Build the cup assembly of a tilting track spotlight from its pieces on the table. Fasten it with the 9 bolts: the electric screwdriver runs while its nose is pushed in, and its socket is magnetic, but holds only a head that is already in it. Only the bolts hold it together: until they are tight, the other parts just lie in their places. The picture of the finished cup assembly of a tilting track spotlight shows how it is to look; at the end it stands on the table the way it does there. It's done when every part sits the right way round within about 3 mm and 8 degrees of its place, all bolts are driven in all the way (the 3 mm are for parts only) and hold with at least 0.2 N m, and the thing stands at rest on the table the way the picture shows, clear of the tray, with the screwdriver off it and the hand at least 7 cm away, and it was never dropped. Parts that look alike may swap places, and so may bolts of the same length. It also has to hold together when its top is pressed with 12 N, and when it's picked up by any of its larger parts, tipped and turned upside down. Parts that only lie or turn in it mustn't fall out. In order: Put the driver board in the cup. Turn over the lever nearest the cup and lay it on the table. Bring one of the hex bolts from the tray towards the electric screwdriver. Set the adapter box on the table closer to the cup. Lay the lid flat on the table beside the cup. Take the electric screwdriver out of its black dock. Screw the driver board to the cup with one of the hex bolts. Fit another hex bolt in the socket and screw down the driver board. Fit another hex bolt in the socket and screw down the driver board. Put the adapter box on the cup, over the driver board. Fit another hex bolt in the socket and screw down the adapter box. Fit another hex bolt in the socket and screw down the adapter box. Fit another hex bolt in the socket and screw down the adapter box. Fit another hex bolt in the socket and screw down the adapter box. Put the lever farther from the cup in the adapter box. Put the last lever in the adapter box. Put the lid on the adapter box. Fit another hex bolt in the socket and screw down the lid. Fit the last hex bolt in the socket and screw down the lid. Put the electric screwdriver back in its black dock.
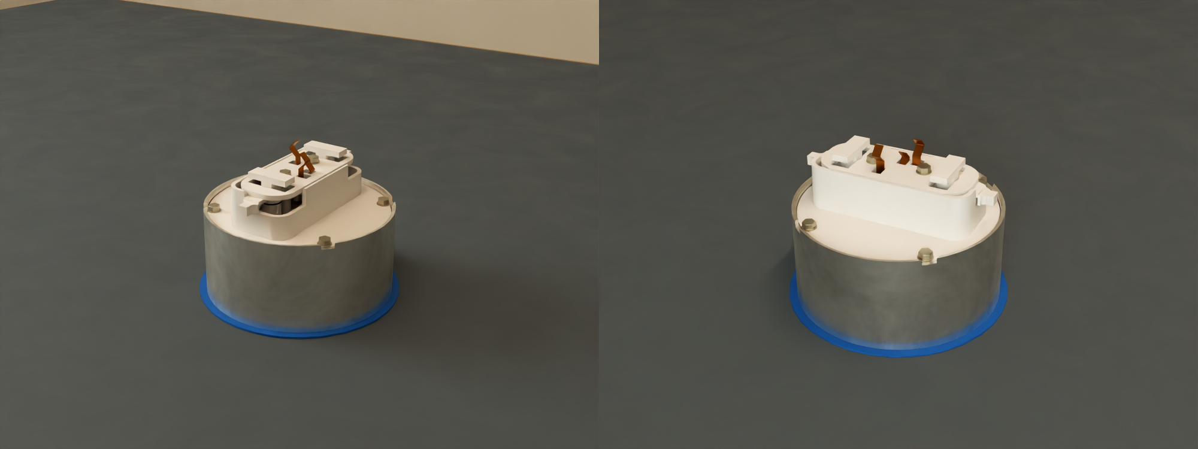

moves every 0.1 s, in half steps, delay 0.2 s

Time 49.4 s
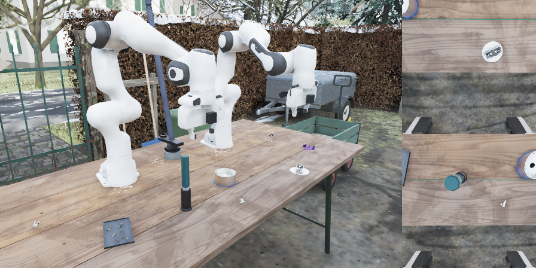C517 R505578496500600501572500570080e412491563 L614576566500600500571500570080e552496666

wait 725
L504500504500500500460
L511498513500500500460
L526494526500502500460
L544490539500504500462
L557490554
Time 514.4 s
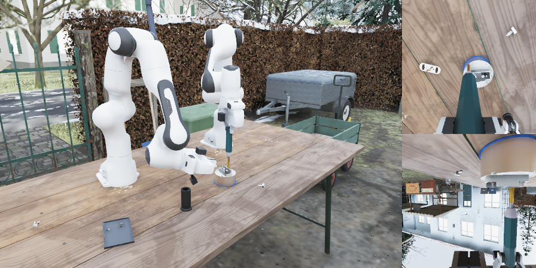C517 R518620535590524536463500593002e437498550 L535598571500600499536499407028e534492677

L502506500
hold
hold
L500506502
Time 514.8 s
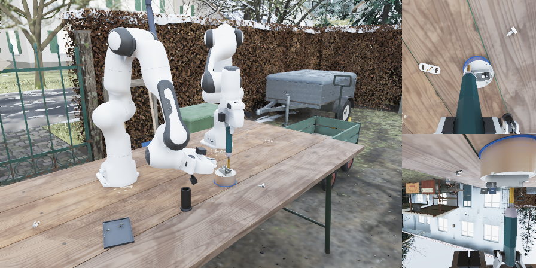C517 R518620535590524536463500593002e437498550 L535598571499600499536500407028e534492677

hold
hold
hold
hold
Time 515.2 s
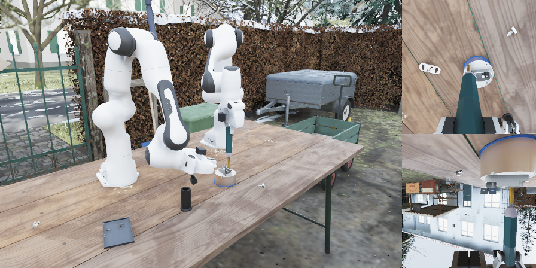C517 R518620535590524536463500593002e437498550 L535598571499600499536500407028e534492677

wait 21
L500506500500498500500
L500506500500496500500
L500504500500494500500
L502500502
L500494502
L500492502
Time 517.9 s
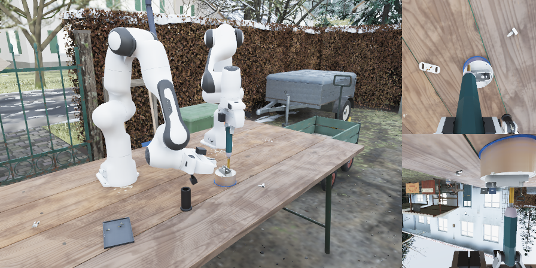C517 R518620535590524536463500593002e437498550 L535598571499600499539500408028e534492677

L500488502
L500484500
L500486500
L500492500
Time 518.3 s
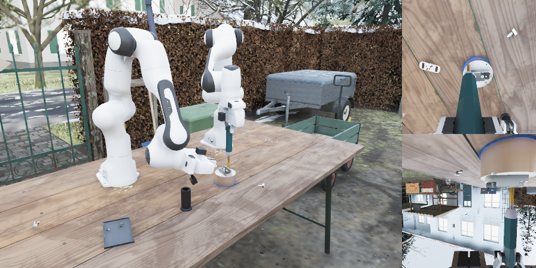C517 R518620535590524536463500593002e437498550 L536596571499600499539499408028e534492678

hold
hold
hold
hold
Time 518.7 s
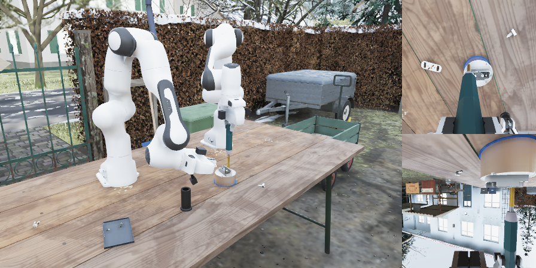C517 R518620535590524536463500593002e437498550 L535595571499600499539500408028e534492679

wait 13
L498490500
L498480500
L498462496500496500500
L496446492500492500500
L491430483500482500500
L486420473500474500500
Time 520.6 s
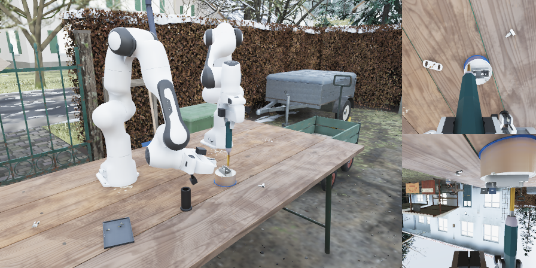C517 R518620535590524536463500593002e437498550 L535589571499600499541500409028e534492682

L478416461500466498500
L473418450500458498500
L468432440500462500500
L466450432500470502500
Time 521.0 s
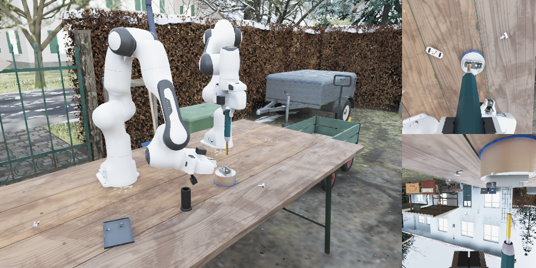C517 R518620535590524536463500593002e437498550 L531573564500600500560500420028e533492680

L460472425500480500500
L455488417498490500500
L457500421
L462504432
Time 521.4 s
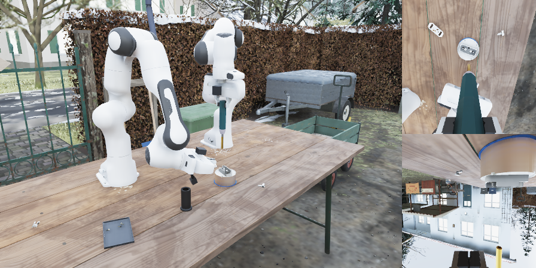C517 R518620535590524536463500593002e437498550 L524563549500600500575500434028e534495665

L469504448
L480506463e490516465
L491504479
L496500494500500500500
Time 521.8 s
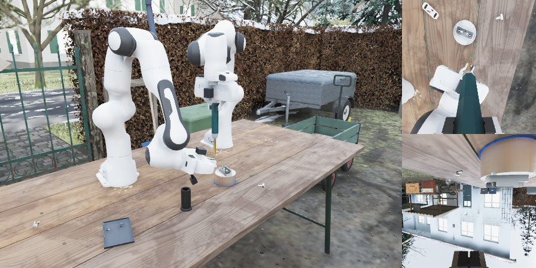C517 R518620535590524536463500593002e437498550 L516564536500600500576500434028e534500653

L500498500
hold
hold
hold
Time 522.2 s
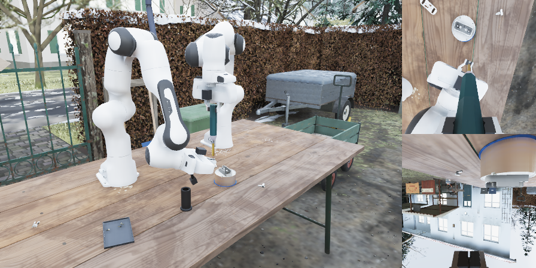C517 R518620535590524536463500593002e437498550 L515565534500600500576500435028e533500652

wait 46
L502498500500502500500
L502500500500508500500
L504502502500514500500
L508506504500518500500
L508506504500518500500
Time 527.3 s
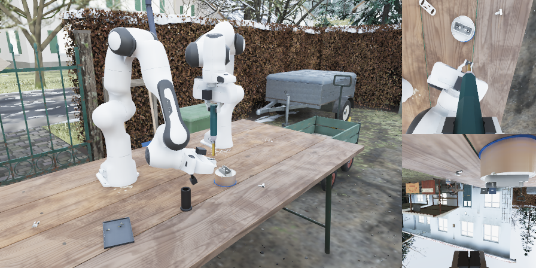C517 R518620535590524536463500593002e437498550 L516565534500600500573500431028e534500652

L506508504500512500500
L502506502500506500500
hold
L500502500
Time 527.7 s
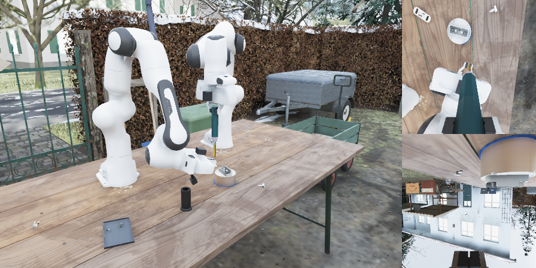C517 R518620535590524536463500593002e437498550 L517567535500600500565500424028e534500653

L500502502
L500504502
L498504500
hold
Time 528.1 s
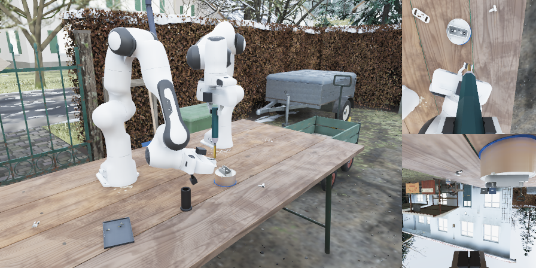C517 R518620535590524536463500593002e437498550 L517568535500600500564500424028e534500653

hold
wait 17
L500496500
L502494500500492500500
L502496500500484500500
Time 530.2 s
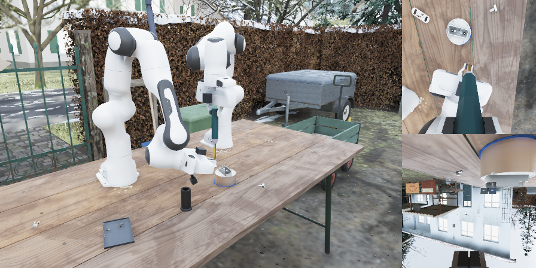C517 R518620535590524536463500593002e437498550 L517569535500600500565500424028e534500653

L500500500
L498504500
L498502500500500500500
hold
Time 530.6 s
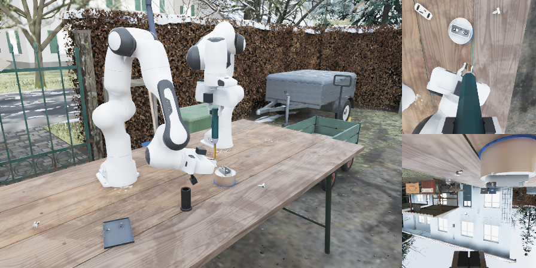C517 R518620535590524536463500593002e437498550 L517569535500600500570500428028e534500653

L500500500
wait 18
L500498500
L500496500500502500500
L500496500500510500500
R498500500 L500496500498518500500
L502496498498520500500
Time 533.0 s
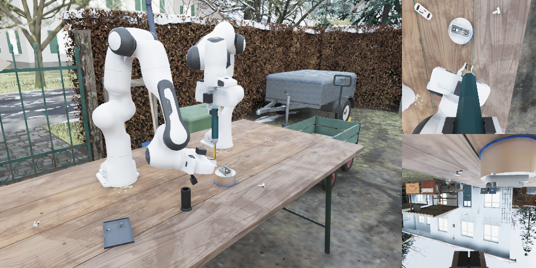C517 R518620535590524536463500593002e437498550 L517568535500600500569500427028e534500653

L502496498498516500500
L502498498500510500500
L500500500
L498502500
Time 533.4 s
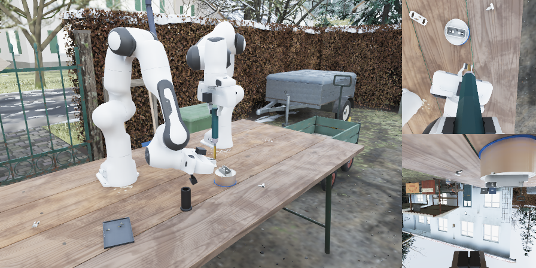C517 R517620535590524536463500593002e437498550 L517568535500600499559499419028e534500653

L498502500
hold
hold
hold
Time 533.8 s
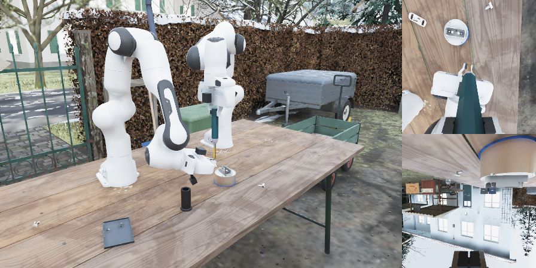C517 R517620535590524536463500593002e437498550 L517569535500600499558499418028e534500653

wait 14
L500500500
L498498502
L498496504
L498498506
hold
hold
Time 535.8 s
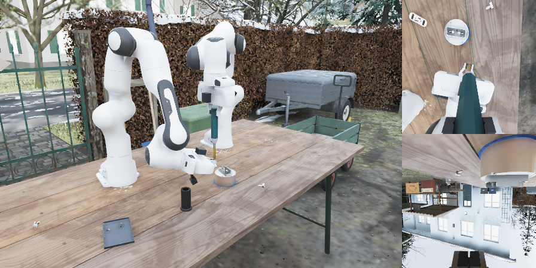C517 R517620535590524536463500593002e437498550 L517568535500600499558499419028e534500654

hold
L500500498
L502500498
hold
hold
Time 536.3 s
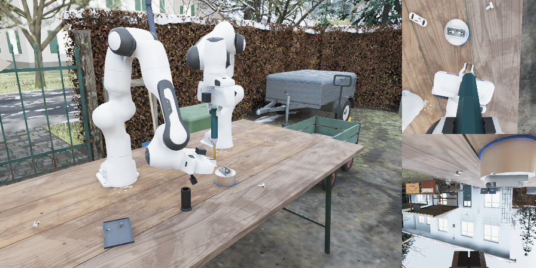C517 R517620535590524536463500593002e437498550 L517568535500600499558499418028e534500653

hold
hold
hold
hold
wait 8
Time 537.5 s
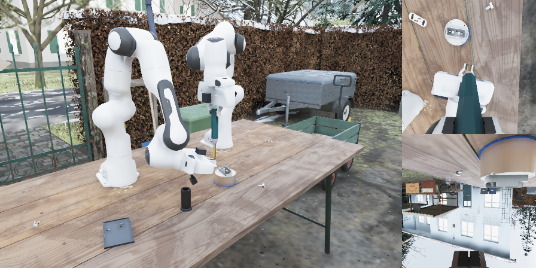C517 R517620535590524536463500593002e437498550 L517569535500600499558499419028e534500653

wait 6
L500494500
L500494500500492500500
L500496498500480500500
L500498498502472500500
L500498500502470500500
L500498502500478500500
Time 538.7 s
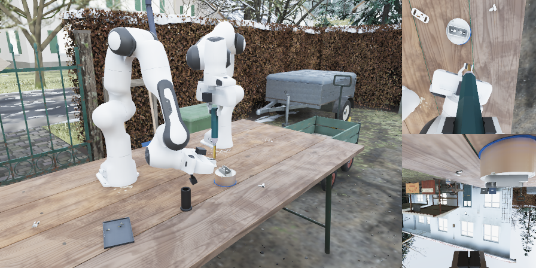C517 R517620535590524536463500593002e437498550 L517568535500600500568500427028e534500653

L500500502500490500500
hold
L500502500
hold
